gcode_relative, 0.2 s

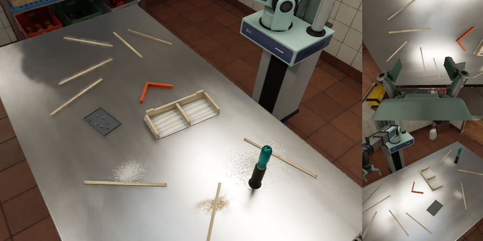R 621 -439 380, 0 -1 -100, 0 100 -1, 96. Base. Camera 1202 821 987, -38 -54 -75, -82 58 0

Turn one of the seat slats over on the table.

G91 G1 X3.7 Y-0.8 Z-10.6 A0.0 B0.0 C0.2 S92.0
